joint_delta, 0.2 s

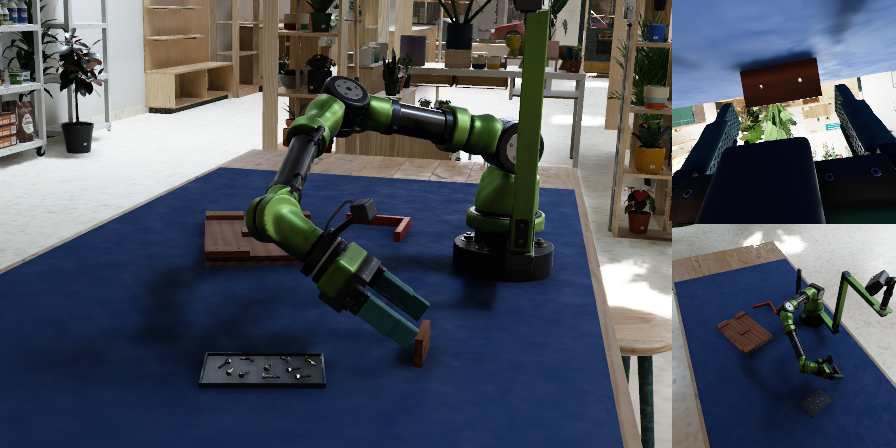R joints -27 75 58 74 -32 91 43, 99 446 47, -84 0 -55, -1 -100 0, 94. Camera -34 1545 434, 20 -95 -23, -98 -21 2

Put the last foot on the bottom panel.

R499523501480504522477500
